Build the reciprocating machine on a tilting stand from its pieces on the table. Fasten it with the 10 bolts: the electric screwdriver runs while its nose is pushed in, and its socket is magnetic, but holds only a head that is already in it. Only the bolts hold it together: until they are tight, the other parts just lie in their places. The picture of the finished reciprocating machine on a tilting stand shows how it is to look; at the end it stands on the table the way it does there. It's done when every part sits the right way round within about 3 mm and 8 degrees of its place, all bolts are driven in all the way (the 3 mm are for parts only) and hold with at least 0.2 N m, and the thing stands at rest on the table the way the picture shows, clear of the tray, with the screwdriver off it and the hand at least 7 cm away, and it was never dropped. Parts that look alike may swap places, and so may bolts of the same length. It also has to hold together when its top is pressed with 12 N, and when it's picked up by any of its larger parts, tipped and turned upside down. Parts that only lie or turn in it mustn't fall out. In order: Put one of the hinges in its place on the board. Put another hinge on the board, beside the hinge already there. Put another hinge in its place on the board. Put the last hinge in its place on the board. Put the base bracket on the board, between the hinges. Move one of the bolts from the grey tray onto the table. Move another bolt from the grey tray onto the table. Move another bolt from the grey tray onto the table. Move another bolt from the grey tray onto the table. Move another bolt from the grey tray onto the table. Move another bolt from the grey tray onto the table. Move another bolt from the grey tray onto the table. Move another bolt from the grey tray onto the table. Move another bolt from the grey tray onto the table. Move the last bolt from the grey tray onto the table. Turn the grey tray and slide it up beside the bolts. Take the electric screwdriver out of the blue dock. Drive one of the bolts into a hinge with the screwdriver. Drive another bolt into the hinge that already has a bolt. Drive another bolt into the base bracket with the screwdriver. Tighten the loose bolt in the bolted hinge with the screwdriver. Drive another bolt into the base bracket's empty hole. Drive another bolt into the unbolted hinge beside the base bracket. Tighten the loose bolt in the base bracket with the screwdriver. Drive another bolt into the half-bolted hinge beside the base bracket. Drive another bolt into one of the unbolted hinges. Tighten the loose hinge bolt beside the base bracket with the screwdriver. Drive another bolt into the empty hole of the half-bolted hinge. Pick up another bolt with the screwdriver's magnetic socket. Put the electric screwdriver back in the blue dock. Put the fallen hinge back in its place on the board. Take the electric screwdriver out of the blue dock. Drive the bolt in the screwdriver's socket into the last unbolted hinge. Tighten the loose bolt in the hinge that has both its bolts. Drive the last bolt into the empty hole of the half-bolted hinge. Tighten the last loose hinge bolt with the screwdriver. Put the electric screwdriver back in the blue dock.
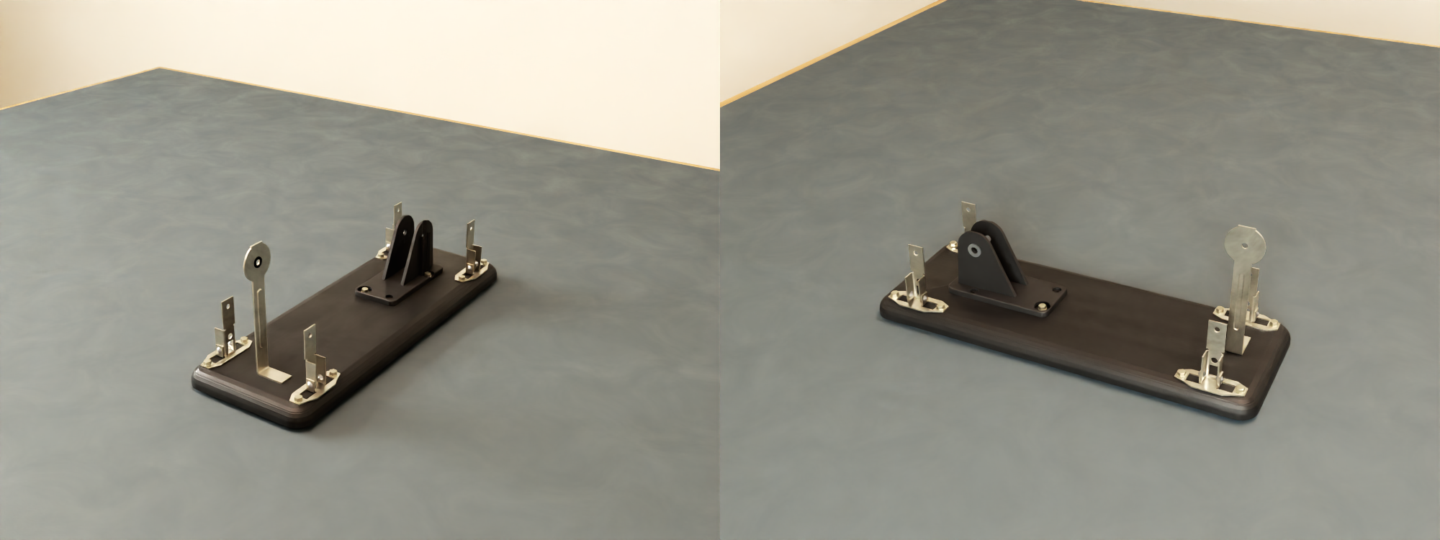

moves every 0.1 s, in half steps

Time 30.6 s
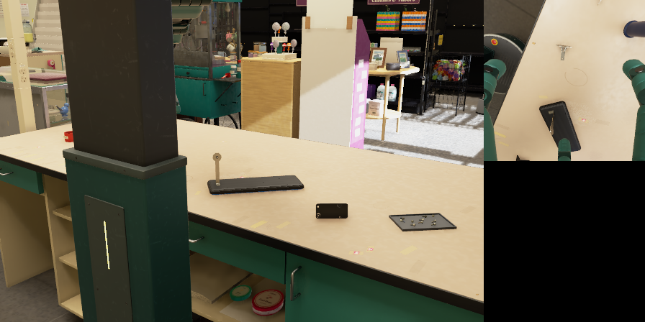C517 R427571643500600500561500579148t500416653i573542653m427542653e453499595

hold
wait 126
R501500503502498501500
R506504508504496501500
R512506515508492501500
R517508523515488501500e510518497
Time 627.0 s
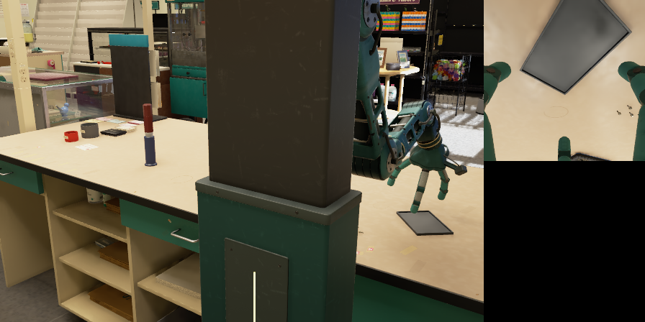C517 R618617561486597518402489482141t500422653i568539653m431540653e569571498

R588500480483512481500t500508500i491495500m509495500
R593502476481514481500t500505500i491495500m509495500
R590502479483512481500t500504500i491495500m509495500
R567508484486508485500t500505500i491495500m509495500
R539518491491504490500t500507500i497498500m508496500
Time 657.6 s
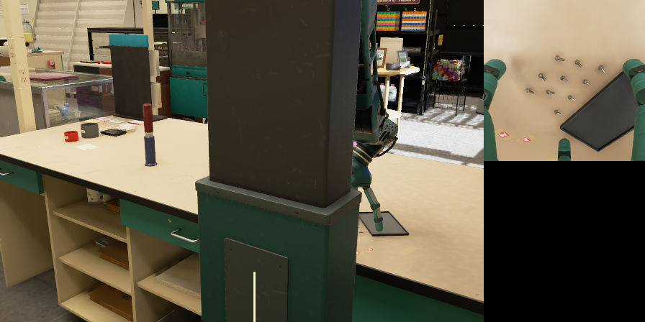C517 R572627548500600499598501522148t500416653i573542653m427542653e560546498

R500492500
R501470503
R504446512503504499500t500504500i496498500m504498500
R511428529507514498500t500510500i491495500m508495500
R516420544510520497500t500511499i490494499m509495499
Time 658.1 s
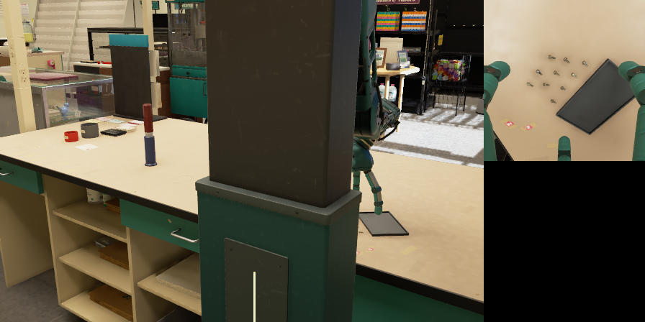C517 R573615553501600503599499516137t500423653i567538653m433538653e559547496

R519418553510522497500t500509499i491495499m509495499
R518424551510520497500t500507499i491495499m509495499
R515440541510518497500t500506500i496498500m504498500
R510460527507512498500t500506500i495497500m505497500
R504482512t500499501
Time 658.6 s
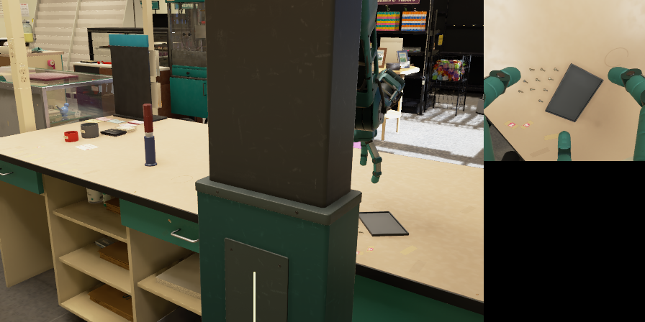C517 R577599564504599510600496500115t500434652i557533652m443533652e561545500

Rt500504502i485491501m515491501
R500500500t500517501i473484498m528484498
Rt500525499i468482495m532482495
Rt500498499i510506500m490506500
Rt500488499
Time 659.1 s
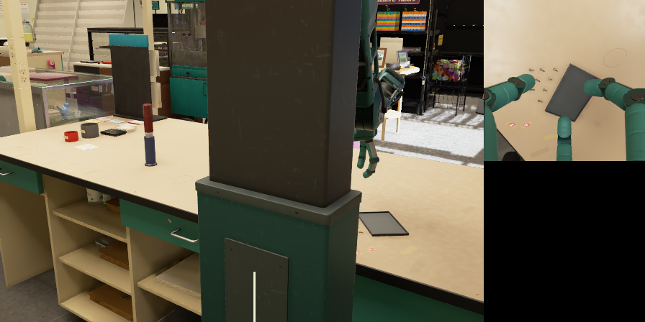C517 R577599564504599510600496501078t500446653i538522653m462522653e561545500

hold
Ri510506499m490506499
B494500500
B483500500
B475500500
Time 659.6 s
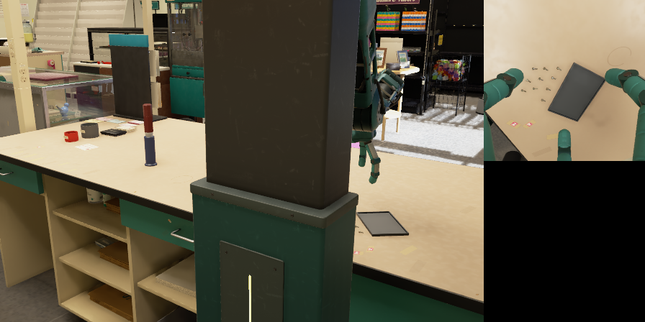C517 R575599561504600509600496501110t500437653i555532653m445531653e559545498

B478500500
B489500501
R499502504 B498500504
R499508515497498501500 B501500511
R492506516497496501500 B501500519
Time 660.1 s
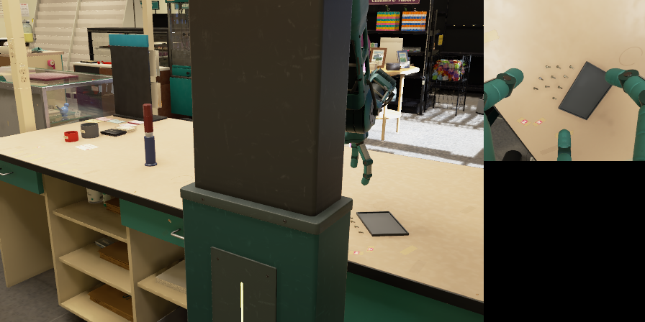C517 R570599557504599510600496502110t500437653i555532653m445532653e555545494

R478500509500494500500 B500500526
R467496503501494498500 B500500532
R468496501501494498500 B500500538
R475498506500494500500 B500500545
R480502510499494502500 B500500551
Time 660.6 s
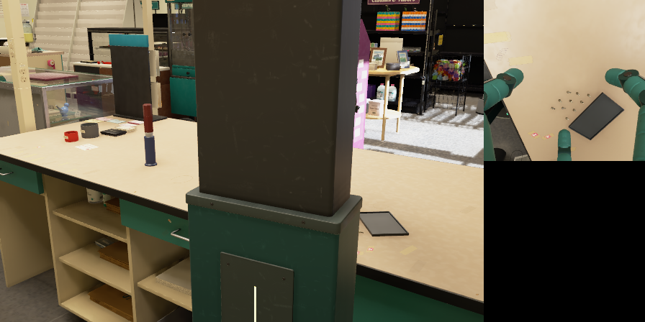C517 R545599564502599510597495523110t500437653i555532653m445532653e546545498

R478502509499494502500 B500500556
R477500505500496500500 B500500561
R477498500500496500500 B500500566
R477498498502494501500 B500500571
R480500497 B500500574
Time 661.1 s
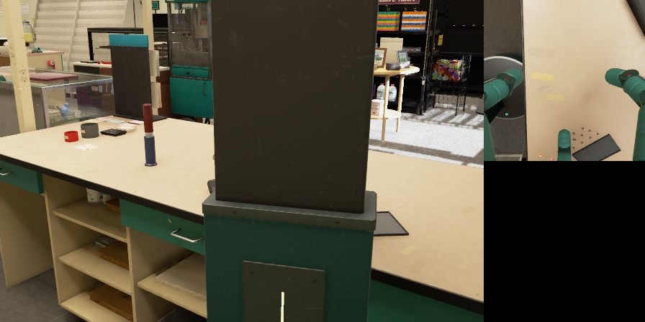C517 R509599565499599511587496550110t500437653i555532653m445532653e530545502

R484502498500496500500 B500500578
R487500500 B500500580
R488500498500496500500 B500500583
R489500496 B500500584
R491500495500498500500 B500500586
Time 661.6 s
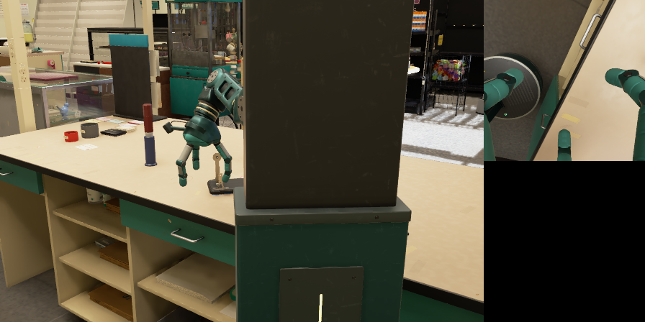C517 R469599553496599509566496575110t500437653i555532653m445532653e510545500

R495498496 B500500586
R497500497 B500500587
B500500586
R502500501 B500500585
R503498503 B500500582
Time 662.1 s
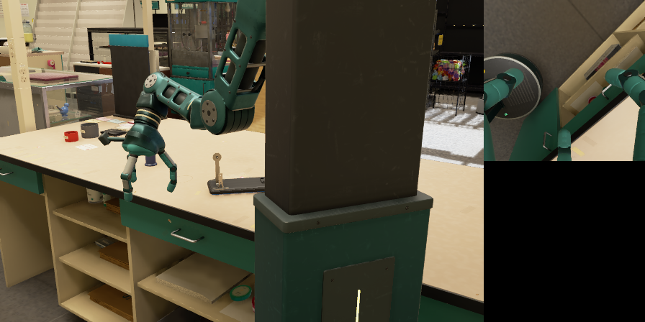C517 R437599530493599507538496592110t500437653i555532653m445532653e492545492

R505498504 B500500579
R506500506500502500500 B500500577
R508500507 B500500574
R507500509500502500500 B500500569
R509500512500504500500 B500500565
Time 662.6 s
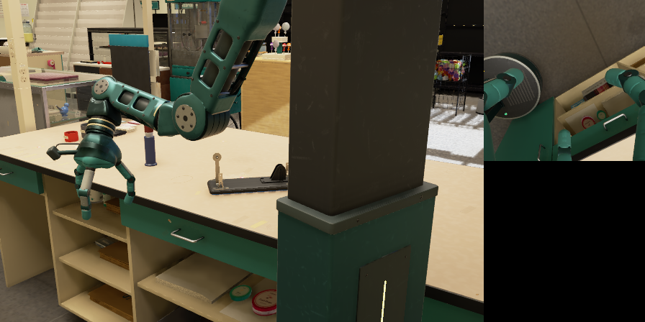C517 R417599505491599505513496599110t500437653i555532653m445532653e480545482

R509500516500504500500 B500500560
R509500516500504500500 B500500555
R510500519500506500500 B500500549
R510500520500506500500 B500500543
R510500520500506500500 B500500536
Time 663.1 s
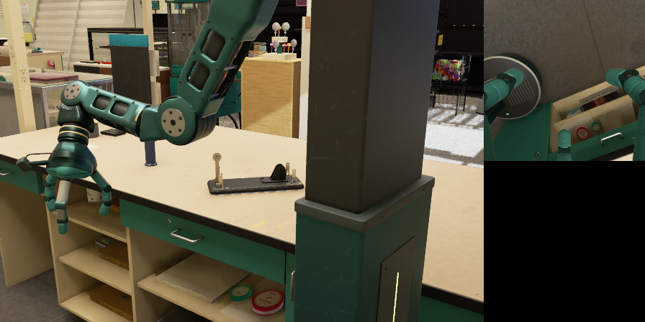C517 R410599490491599504500496600110t500437653i555532653m445532653e474545474

R511500523500506500500 B500500530
R510500525500506500500 B500500523
R510498525500506500500 B500500516
R510498525500506500500 B500500509
R510500525500506500500 B501500503
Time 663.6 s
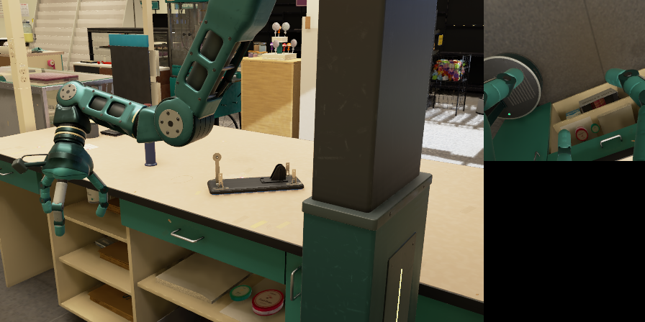C517 R409599488491599504499496600110t500437653i555532653m445532653e473545472

R509500522500504500500 B505500500
R507500517500504500500 B513500499
R502502513 B521500500
R497504508 B528500500
B535500500
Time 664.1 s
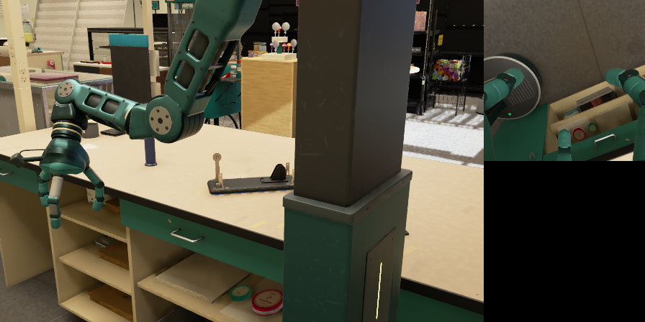C517 R402599497490599504501496600110t500437653i555532653m445532653e467545479

B542500499
B548500500
B554500500
B559500500
B563500500
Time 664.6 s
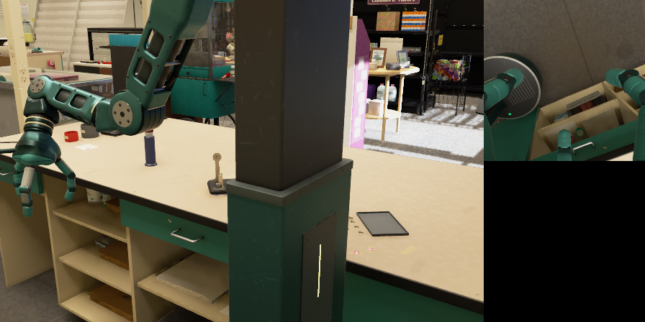C517 R383599512491599504501496600110t500437653i555532653m445532653e446545495

B566500500
B569500500
B571500500
B573500500
B573500500
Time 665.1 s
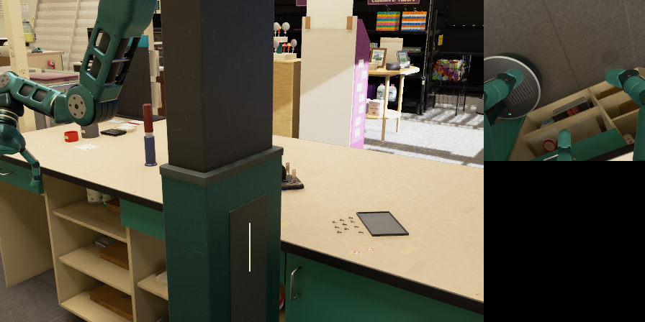C517 R350599537491599504501496600110t500437653i555532653m445532653e417545518

B573500500
B571500500
B569500499
B566500499
B563500500
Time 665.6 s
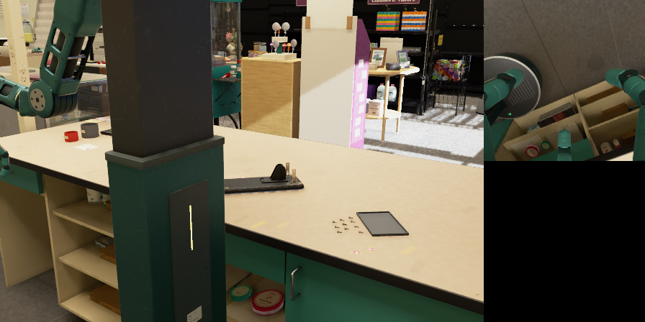C517 R324599558491599504501496600110t500437653i555532653m445532653e387545541

B558500500
B553500500
B548500500
B542500500
B534500500
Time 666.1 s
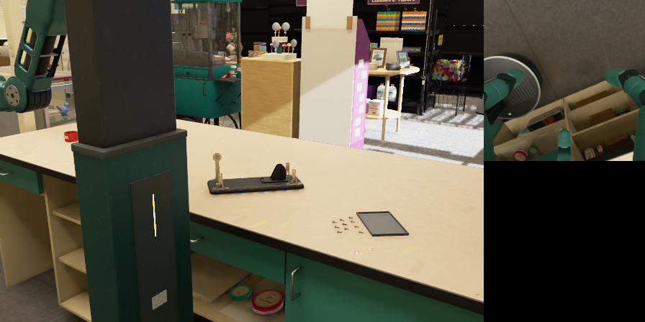C517 R302599575491600504501496600110t500437653i555532653m445532653e365545558

B527500500
B520500500
B513500500
hold
R504498499 B501500497
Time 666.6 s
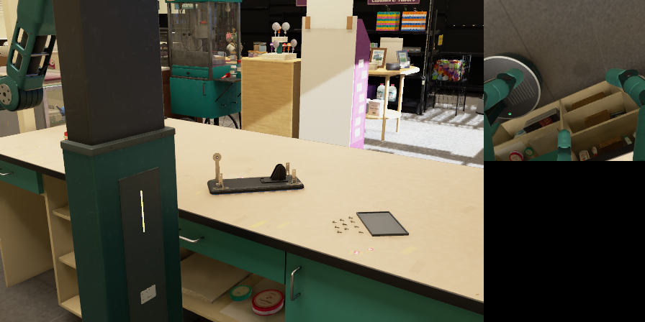C517 R294599581491600504501496600110t500437653i555532653m445532653e357545564

R507498505502502501500 B499500491
R508498513502504501500 B499500483
R509500522500506500500 B500500475
R512500527498506499500 B500500469
R512502527500506500500 B500500463
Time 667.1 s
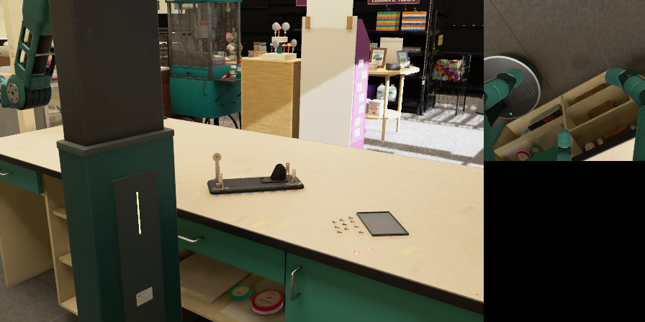C517 R301599595491599505513496599110t500437653i555532653m445532653e361545569

R513500524500506500500 B500500457
R516498521500506500500 B500500450
R517498519500506500500 B500500445
R515500518500506500500 B500500440
R513502517500506500500 B500500435
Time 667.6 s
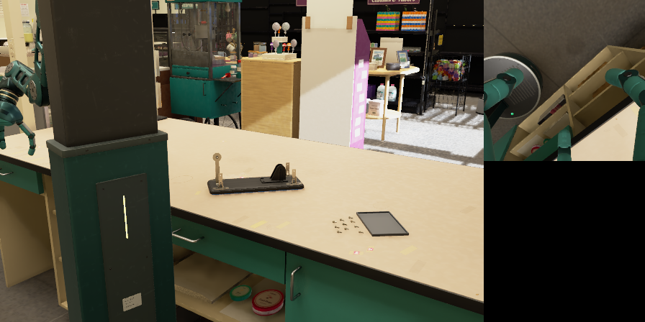C517 R321599620493599507538496592110t500437653i555532653m445532653e371545579

R514500515 B500500431
R515500512500504500500 B500500427
R514500509500504500500 B500500423
R514500509500504500500 B500500420
R513498507500504500500 B500500418
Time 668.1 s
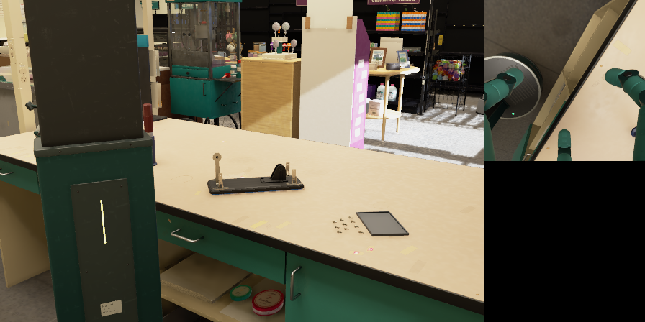C517 R353599643496600509565496576110t500437653i555532653m445532653e387545588

R509500505 B500500416
R508500503 B500500415
R508500503502502501500 B500500414
B500500413
R502500501 B500500414
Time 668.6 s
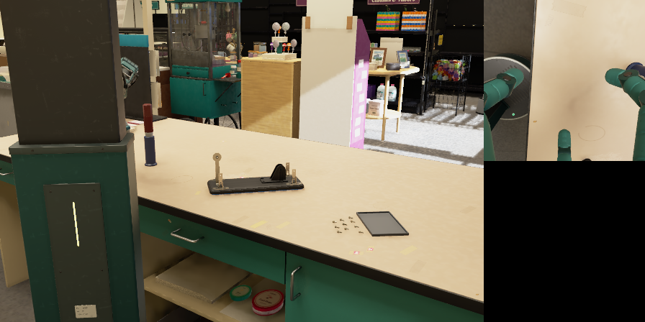C517 R393599655498599511587496550110t500437653i555532653m445532653e407545592

B500500415
R498500499 B500500417
R494500500 B500500419
R492500499498498499500 B500500422
R489498500 B500500425
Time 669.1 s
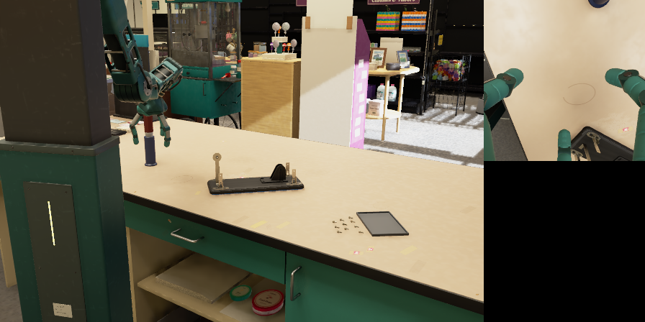C517 R429599654502600510597496523110t500437653i555532653m445532653e425545590

R487498502500496500500 B500500430
R486500504 B500500434
R484500503500496500500 B500500438
R483500505500496500500 B500500443
R483500507501496498500 B500500449
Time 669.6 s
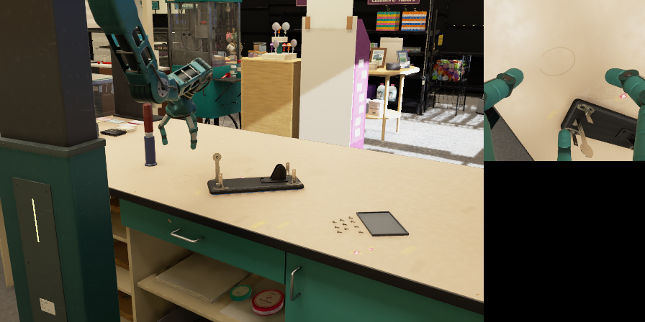C517 R453599648504599509600496503110t500437653i555532653m445532653e437545585

R480500508500496500500 B500500455
R476500507500494500500 B500500461
R478500509500494500500 B500500467
R477500511500494500500 B500500474
R474500512500494500500 B500500481
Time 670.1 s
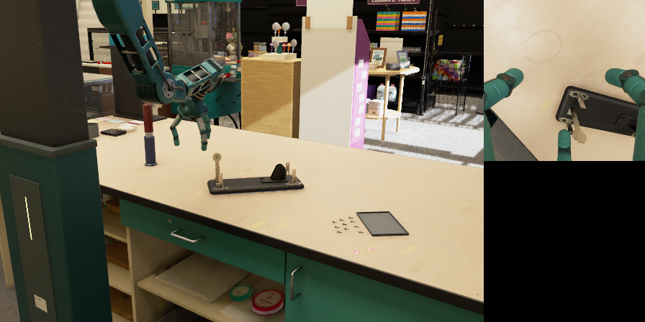C517 R462599644505599509600496495110t500437653i555532653m445532653e442545582

R475500510500494500500 B500500488
R475500510500494500500
R477500511500494500500 B508500499
R480500510500494500500 B520500501
R490502509 B528500501
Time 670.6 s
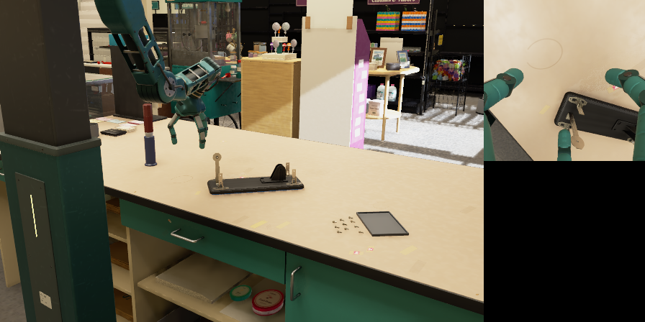C517 R460598649505599510600495499110t500437653i555532653m445532653e443545586

R500504511 B524500501
hold
hold
hold
hold
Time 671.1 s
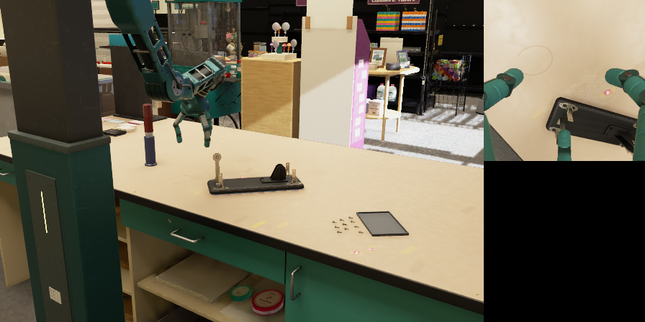C517 R463598653505599509600495499110t500437653i555532653m445532653e447545591

hold
hold
hold
hold
hold
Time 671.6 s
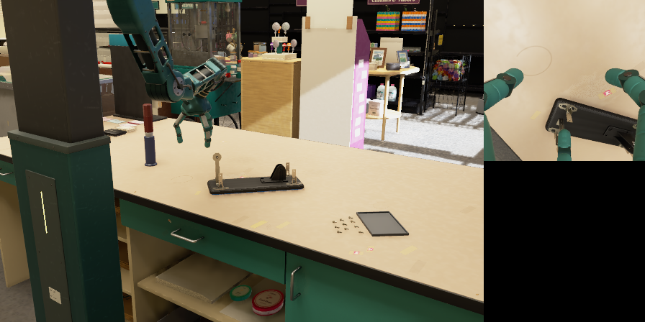C517 R463599654504599509600496499110t500437653i555532653m445532653e446545591

hold
hold
hold
hold
hold
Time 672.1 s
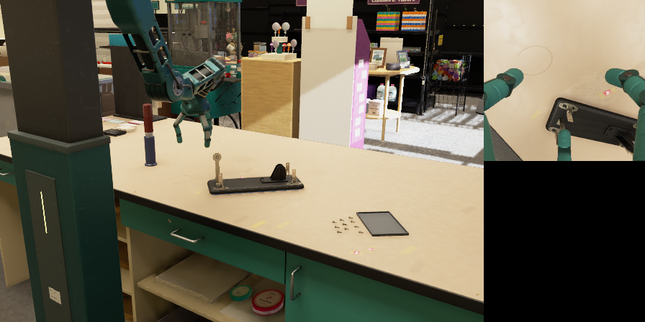C517 R463599654504599509600496499110t500437653i555532653m445532653e446545591

hold
hold
hold
hold
hold
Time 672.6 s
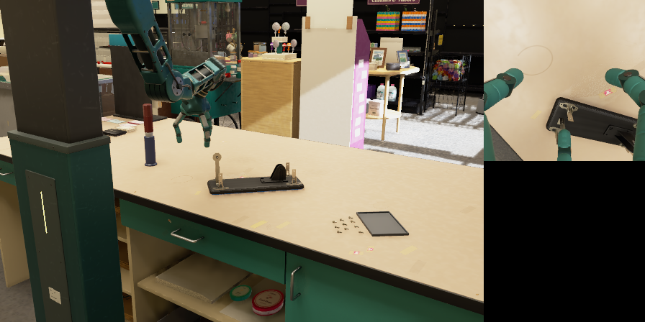C517 R463599654504599509600496499110t500437653i555532653m445532653e446545591

hold
hold
hold
hold
hold
hold
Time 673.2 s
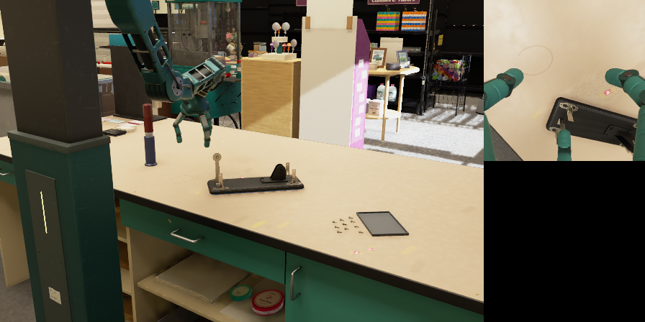C517 R463599654504599509600496499110t500437653i555532653m445532653e446545591

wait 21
Rt500499500i501500500m499500500
Rt500495501i504503501m496503501
Rt500491501i511506501m489506501
Rt500486501i515509500m485509500
Rt500486500i514508499m486508499
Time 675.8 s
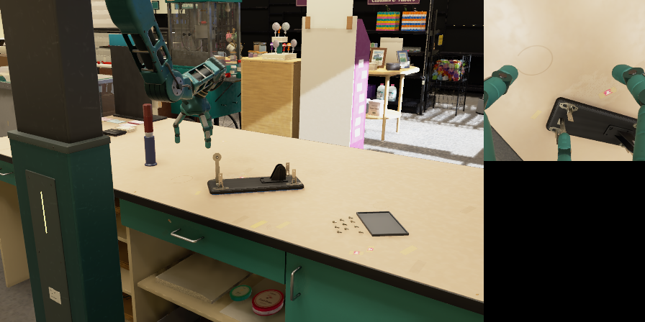C517 R463599654504599509600496499132t500427654i565537653m435537654e446545591

hold
Rt500492498
Rt500496499
Rt500499499
hold
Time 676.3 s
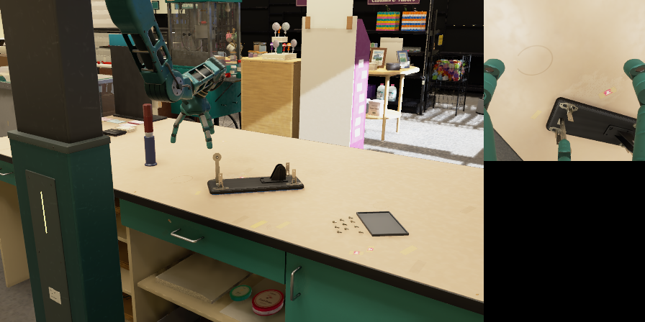C517 R463599654504599509600496499148t500416652i574542652m426542652e446545591

Rt500501500
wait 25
R500482500507506498500
R501458498517512495500t500502500i499499500m501499500
R499446496518516496500t500507500i494496500m506496500
R497444497518514498500t500512500i489494500m511494500
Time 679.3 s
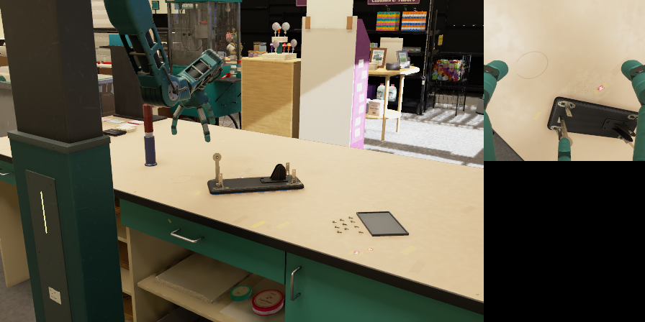C517 R463590654508598519599494490143t500421653i569540653m431540653e444548586

R498446499517514500500t500511500i490494500m510494500
R497448501515512501500t500508500i490494500m510494500
R483448517504514506500t500505500i490494500m510494500
R459448537492518512500t500504500i490494500m510494500
R452458545485516512500t500505500i490494500m510494500
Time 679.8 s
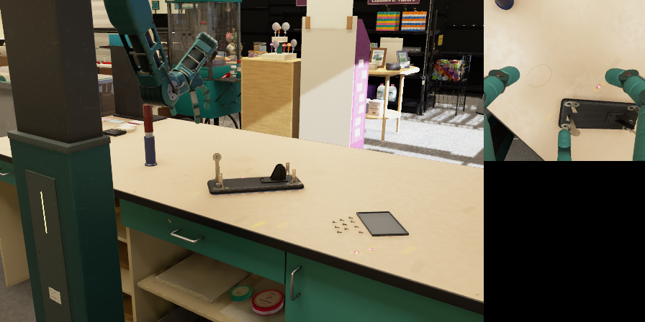C517 R457576659506597522597499476110t500433653i553531653m447531653e444547587

R459478538483508507500t500507500i490494500m510494500
R465490532480506503500t500508500i490494500m510494500
R468492529480506503500t500509500i490494500m510494500
R459490537486514504500t500509500i490494500m510494500
R445488548494528504500t500509500i491495500m509495500
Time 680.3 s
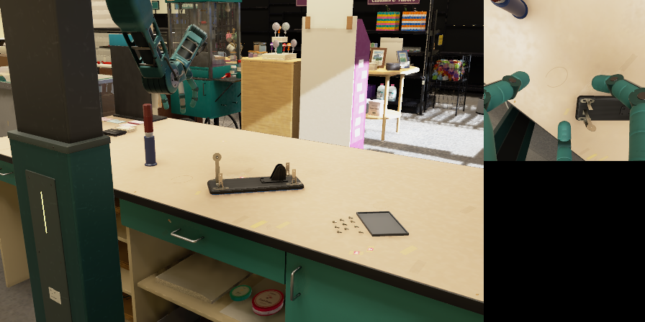C517 R447573668504600505594498466079t500446653i539522653m461522653e443541600

R436486556497536503500t500508500i496497500m505497500
R433486557499538504500t500510500i497498500m503498500
R433486557499538504500t500504500
R435486558499538504500t500507499i488493497m512493497
R437484558499538502500t500516496i477487492m522487492
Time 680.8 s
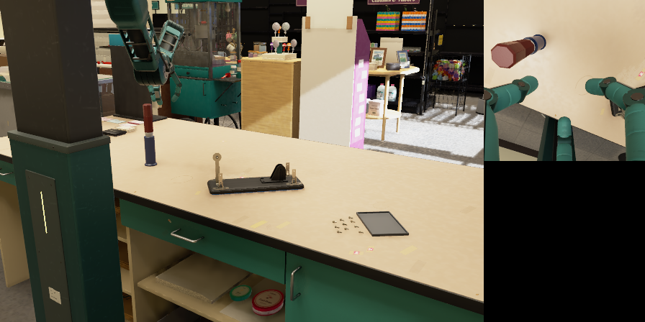C517 R429569683502600501576499435058t500457652i530517651m471517651e434536609

R438484556501540503500t500523494i473484488m527484488
R438484555501538504500t500501501i509505502m491505502
R441486553499536504500t500492503
R453494543499528502500
R472508526502518501500i509505502m491505502
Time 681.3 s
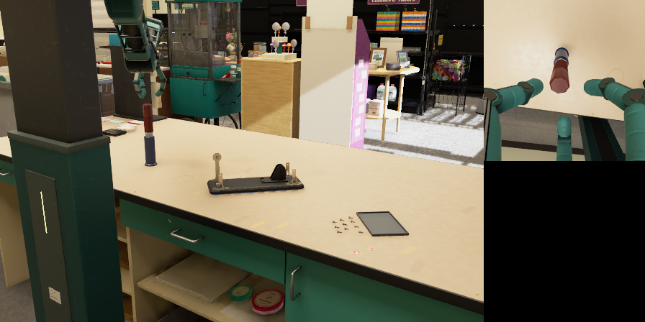C517 R415566696500600499554499416057t500462652i531518652m469518652e426528618

R487512512502508501500
hold
hold
hold
hold
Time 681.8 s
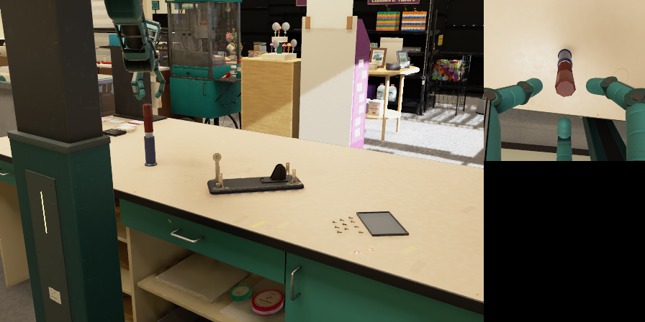C517 R413567697500600500551500414062t500461652i534520652m466519652e424527618

hold
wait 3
R500500500500502500500
hold
R498500499
hold
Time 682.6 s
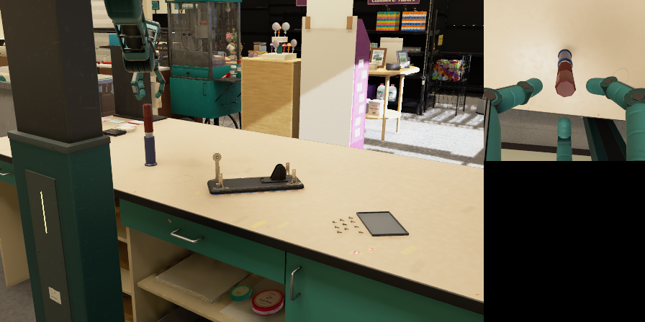C517 R413568697500600500550500414062t500461652i534520652m466519652e424527618

hold
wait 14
R501506498
R501528496
R502552494
R501574496
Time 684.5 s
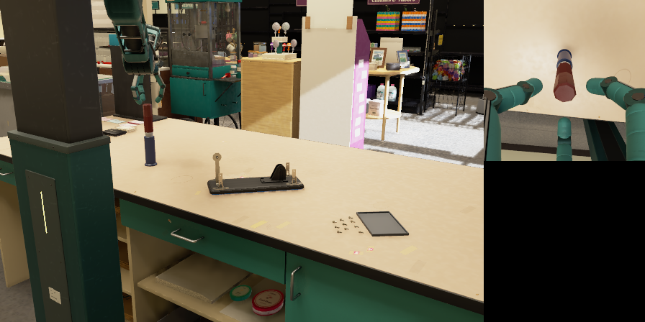C517 R413573696500600500550500414062t500461652i534520652m466519652e425529617

R500584500
R500590500
R500586500
R500572500
R500552500503500499500
